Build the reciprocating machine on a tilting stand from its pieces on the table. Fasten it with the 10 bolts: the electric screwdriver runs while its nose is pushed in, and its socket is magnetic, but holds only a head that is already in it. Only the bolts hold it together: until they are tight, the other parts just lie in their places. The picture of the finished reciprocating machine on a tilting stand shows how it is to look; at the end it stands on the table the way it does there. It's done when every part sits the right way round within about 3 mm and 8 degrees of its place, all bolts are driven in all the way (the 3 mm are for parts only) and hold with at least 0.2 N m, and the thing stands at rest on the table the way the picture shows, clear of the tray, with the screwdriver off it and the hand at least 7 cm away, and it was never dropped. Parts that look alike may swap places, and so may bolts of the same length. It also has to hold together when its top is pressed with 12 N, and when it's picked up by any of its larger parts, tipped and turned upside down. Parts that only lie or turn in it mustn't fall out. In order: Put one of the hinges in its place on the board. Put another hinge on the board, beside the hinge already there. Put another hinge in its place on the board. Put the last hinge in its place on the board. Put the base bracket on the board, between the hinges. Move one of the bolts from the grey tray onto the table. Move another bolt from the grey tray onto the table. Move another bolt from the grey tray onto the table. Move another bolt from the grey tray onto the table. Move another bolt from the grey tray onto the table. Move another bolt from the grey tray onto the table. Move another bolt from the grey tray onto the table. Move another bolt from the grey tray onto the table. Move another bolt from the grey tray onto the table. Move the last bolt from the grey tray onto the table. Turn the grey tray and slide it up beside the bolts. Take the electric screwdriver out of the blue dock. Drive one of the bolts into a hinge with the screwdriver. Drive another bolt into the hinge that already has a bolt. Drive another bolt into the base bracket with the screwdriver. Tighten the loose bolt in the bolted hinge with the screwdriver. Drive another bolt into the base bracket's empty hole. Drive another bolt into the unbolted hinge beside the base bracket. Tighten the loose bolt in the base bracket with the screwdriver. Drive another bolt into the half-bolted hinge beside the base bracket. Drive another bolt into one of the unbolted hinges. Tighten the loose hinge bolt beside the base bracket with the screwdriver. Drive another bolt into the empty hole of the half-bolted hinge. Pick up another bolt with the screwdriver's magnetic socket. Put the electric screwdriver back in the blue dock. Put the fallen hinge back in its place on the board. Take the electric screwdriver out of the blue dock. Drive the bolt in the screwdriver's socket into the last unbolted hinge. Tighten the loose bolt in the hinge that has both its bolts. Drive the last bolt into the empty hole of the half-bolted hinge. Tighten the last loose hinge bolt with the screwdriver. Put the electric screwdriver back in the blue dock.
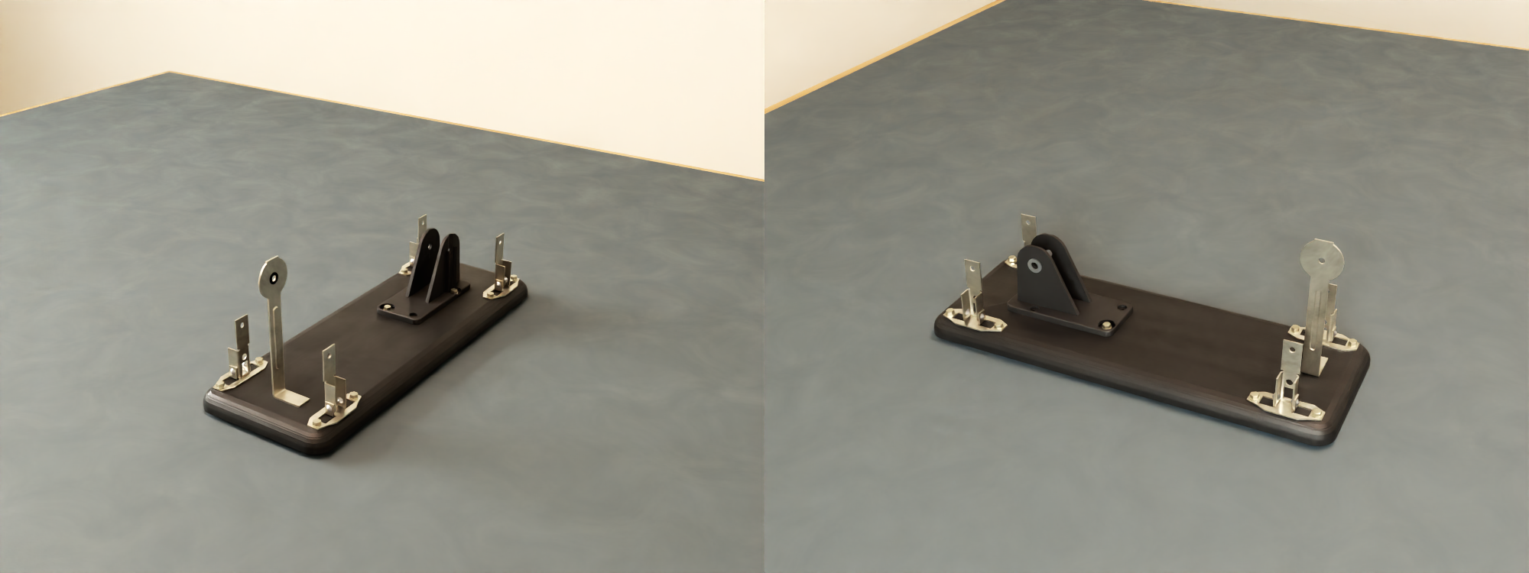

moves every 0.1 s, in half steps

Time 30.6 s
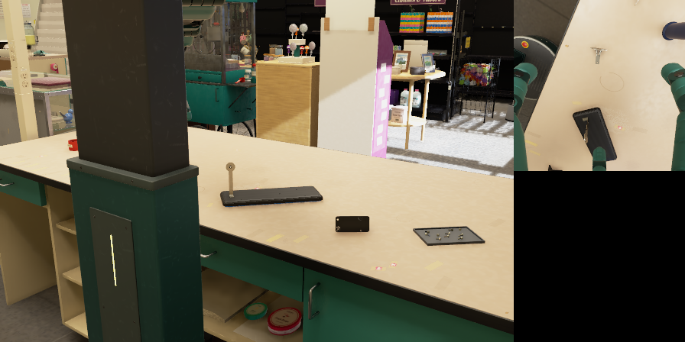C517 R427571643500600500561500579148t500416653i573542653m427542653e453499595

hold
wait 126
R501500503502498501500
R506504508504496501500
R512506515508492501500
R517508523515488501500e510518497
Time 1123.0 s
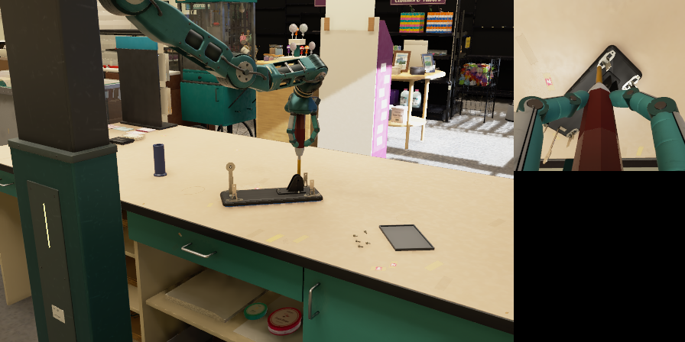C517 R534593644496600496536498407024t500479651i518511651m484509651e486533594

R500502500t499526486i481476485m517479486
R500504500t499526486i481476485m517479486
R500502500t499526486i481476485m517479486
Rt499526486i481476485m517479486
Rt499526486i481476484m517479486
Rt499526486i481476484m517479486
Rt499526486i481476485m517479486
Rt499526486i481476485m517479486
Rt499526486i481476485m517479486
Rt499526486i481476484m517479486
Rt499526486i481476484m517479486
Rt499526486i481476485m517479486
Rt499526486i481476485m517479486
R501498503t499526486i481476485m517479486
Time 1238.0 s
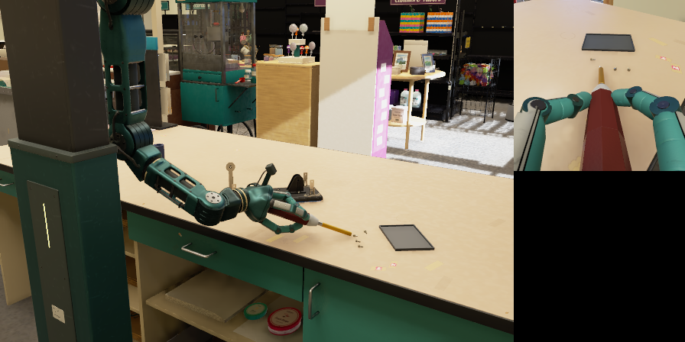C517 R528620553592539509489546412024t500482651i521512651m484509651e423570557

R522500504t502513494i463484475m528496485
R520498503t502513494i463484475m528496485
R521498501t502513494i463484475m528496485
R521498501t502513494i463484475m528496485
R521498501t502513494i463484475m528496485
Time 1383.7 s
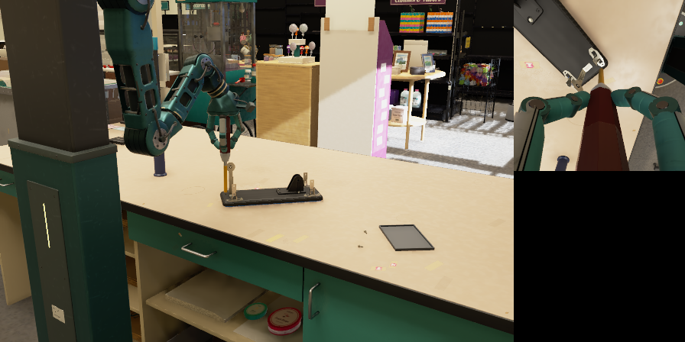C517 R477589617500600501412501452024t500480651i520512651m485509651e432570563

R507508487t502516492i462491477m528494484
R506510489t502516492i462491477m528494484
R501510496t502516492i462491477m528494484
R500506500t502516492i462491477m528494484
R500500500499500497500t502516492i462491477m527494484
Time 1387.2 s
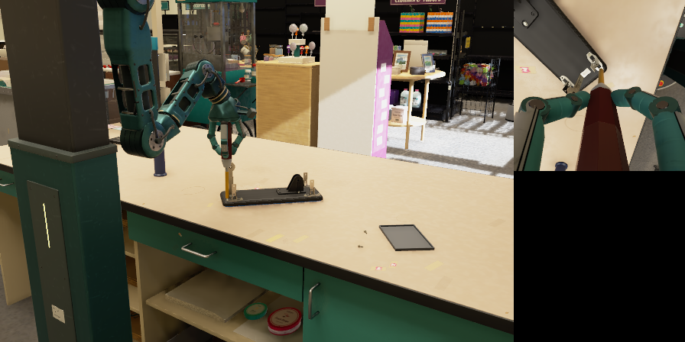C517 R478593615501600500412501452024t500480651i520512651m485509651e430570560

Rt502516492i462491477m527494485
R500498500t502516492i462491477m527494485
Rt502516492i462491477m527494485
Rt502516492i462491477m527494485
Rt502516492i462491477m527494485
Rt502516492i462490477m527494485
Rt502516492i462490477m527494485
Rt502516492i462491477m527494485
Rt502516492i462491477m527494485
Rt502516492i462491477m527494485
Rt502516492i462490477m527494485
R501496498t502516492i462490477m527494485
Rt502516492i462491477m527494485
Rt502516492i462491477m527494485
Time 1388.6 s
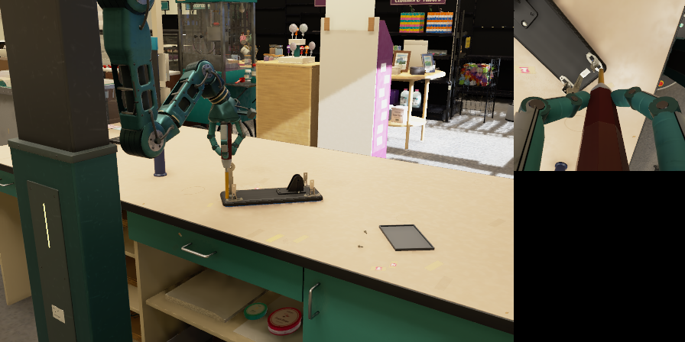C517 R478593615501600501412501452024t500480651i520512651m485509651e430570560

R500500500t502516492i462490477m527494485
R500504500t502516492i462490477m527494485
R498506499t502516492i462490477m527494485
R499504497t502516492i462491477m527494485
Rt502516492i462491477m527494485
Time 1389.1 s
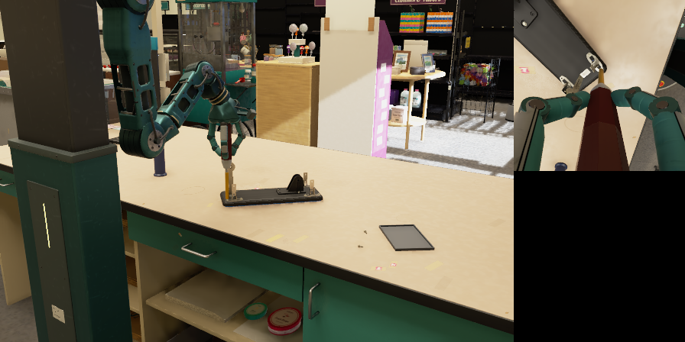C517 R478594615501600501412501452024t500480651i520512651m485509651e430570559

R500504500t502516492i462491477m527494485
Rt502516492i462491477m527494485
Rt502516492i462491477m527494485
Rt502516492i462491477m527494485
Rt502516492i462491477m527494485
Rt502516492i462491477m527494485
Rt502516492i462491477m527494485
Rt502516492i462491477m527494485
Rt502516492i462491477m527494485
R500506500t502516492i462491477m527494485
R500508500t502516492i462491477m527494485
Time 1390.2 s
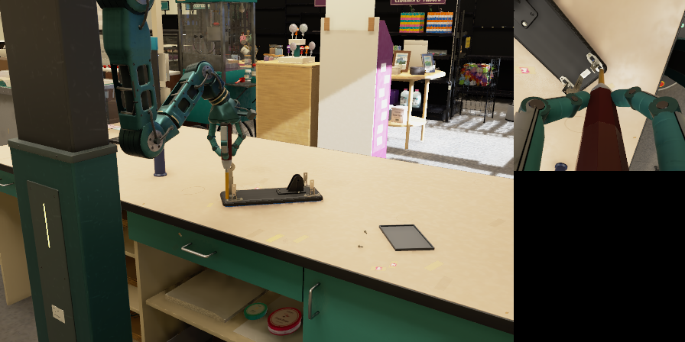C517 R478594615501600501412501452024t500480651i520512651m485509651e430570559

R499508497t502516492i462491477m527494485
R499510497t502516492i462491477m527494485
Rt502516492i462491477m527494485
R500508500t502516492i462491477m527494485
Rt502516492i462491477m527494485
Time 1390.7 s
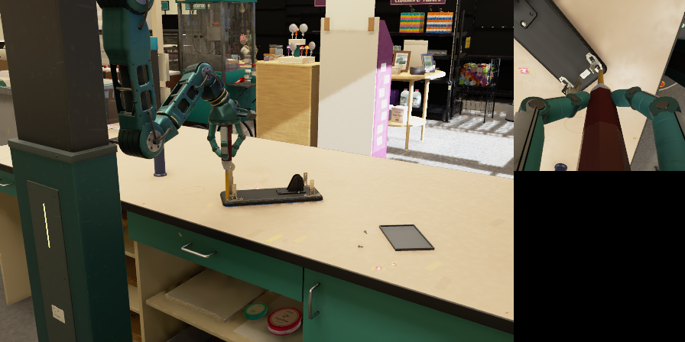C517 R478594615501600501412502452024t500480651i520512651m485509651e429570559

Rt502516492i462491477m527494485
Rt502516492i462491477m527494485
Rt502516492i462490477m527494485
R498506499t502516492i462490477m527494485
Rt502516492i462490477m527494485
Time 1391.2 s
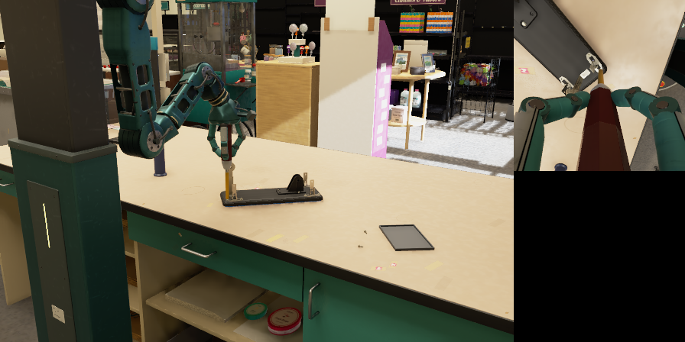C517 R478594615501600501412502452024t500480651i520512651m485509651e429570559

Rt502516492i462490477m527494485
Rt502516492i462490477m527494485
Rt502516492i462490477m527494485
Rt502516492i462490477m527494485
Rt502516492i462490477m527494485
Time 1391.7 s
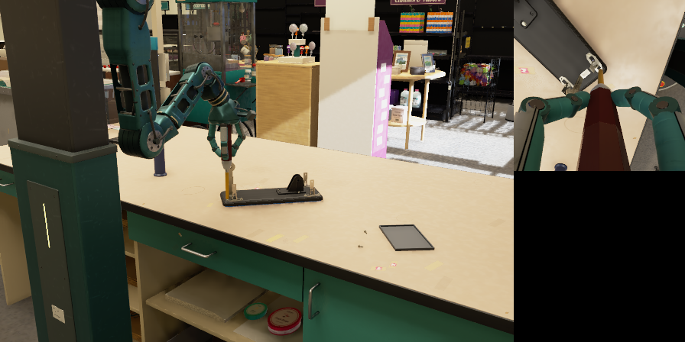C517 R478594615501600501412502452024t500480651i520512651m485509651e429570559

Rt502516492i462490477m527494485
R500506500t502516492i462490477m527494485
R500504500t502516492i462490477m527494485
R500502500t502516492i462490477m527494485
R500500500t502516492i462490477m527494485
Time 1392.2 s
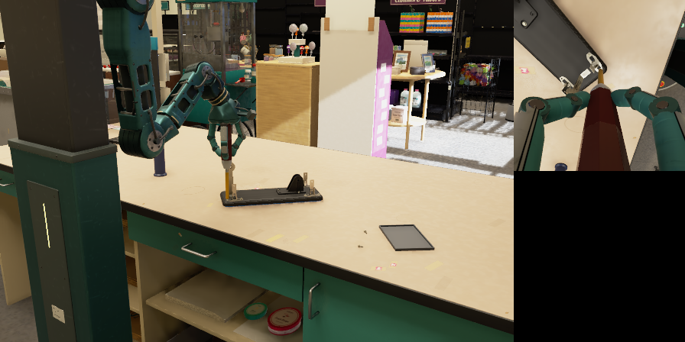C517 R478594615501600501412501452024t500480651i520512651m485509651e430570559

R501500498t502516492i462490477m527494485
Rt502516492i462490477m527494485
Rt502516492i462490477m527494485
Rt502516492i462490477m527494485
Rt502516492i462490477m527494485
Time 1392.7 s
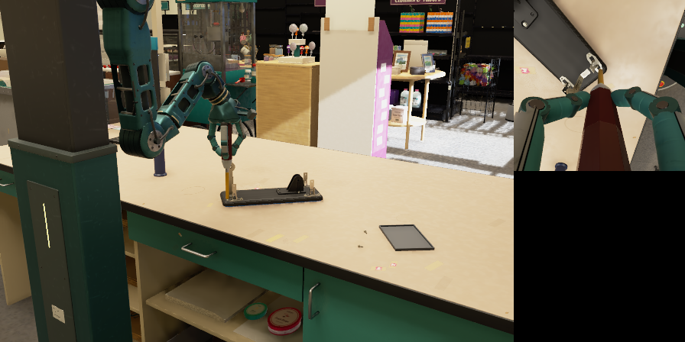C517 R478594615501600501412501452024t500480651i520512651m485509651e430570559

Rt502516492i462490477m527494485
Rt502516492i462490477m527494485
Rt502516492i462490477m527494485
Rt502516492i462490477m527494485
Rt502516492i462490477m527494485
Rt502516492i462490477m527494485
Rt502516492i462490477m527494485
Rt502516492i462490477m527494485
Rt502516492i462490477m527494485
Rt502516492i462490477m527494485
Rt502516492i462490477m527494485
Rt502516492i462490477m527494485
Rt502516492i462490477m527494485
Rt502516492i462490477m527494485
Rt502516492i462490477m527494485
Rt502516492i462490477m527494485
Rt502516492i462490477m527494485
Rt502516492i462490477m527494485
Rt502516492i462490477m527494485
Rt502516492i462490477m527494485
Rt502516492i462490477m527494485
